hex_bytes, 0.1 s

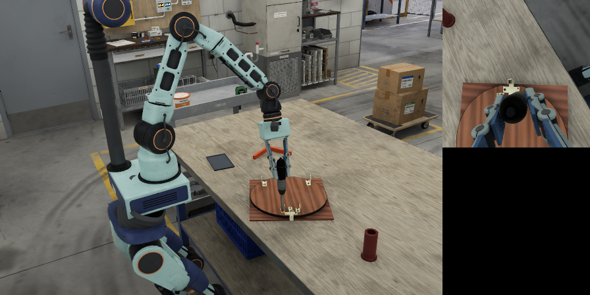R 165 694 1294, 11 95 -31, -97 4 -22, 30. Base. Camera 1635, -3 41 91, 100 6 0

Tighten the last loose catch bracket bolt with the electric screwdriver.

800800800800800800E3D800800800
